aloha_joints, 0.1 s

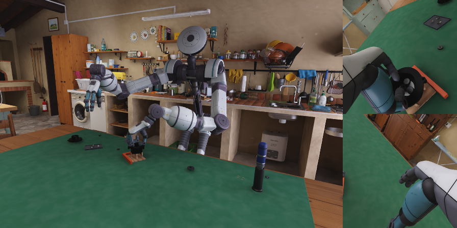R joints 78 47 -35 91 64 -79 1, 827 -334 307, 0 -1 -100, 91 42 0, 116, tips 21 -10 153, 34 126 154, 9 127 154. L joints 64 17 -46 91 39 -71 3, 767 -58 80, 0 0 -100, -73 69 0, 10, tips 25 -37 134, 26 -79 135, 8 -56 78. Torso joints 480. Base. Camera 1669 665 531, -86 -46 -21, -48 88 2
[1.120, 0.303, -0.802, 1.581, 0.688, -1.240, 0.054, 0.08, 0.025, -0.037, 0.134, 0.026, -0.079, 0.135, 0.008, -0.056, 0.078, 1.354, 0.826, -0.609, 1.584, 1.112, -1.372, 0.019, 0.98, 0.021, -0.010, 0.153, 0.034, 0.126, 0.154, 0.009, 0.127, 0.154, 0.480, 0.000, 0.000, 0.000]

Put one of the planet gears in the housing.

[1.126, 0.304, -0.799, 1.590, 0.691, -1.254, 0.059, 0.09, 0.025, -0.037, 0.134, 0.025, -0.081, 0.136, 0.008, -0.055, 0.079, 1.354, 0.826, -0.608, 1.584, 1.112, -1.371, 0.019, 0.98, 0.022, -0.011, 0.152, 0.034, 0.126, 0.154, 0.009, 0.126, 0.154, 0.480, 0.000, 0.000, 0.000]
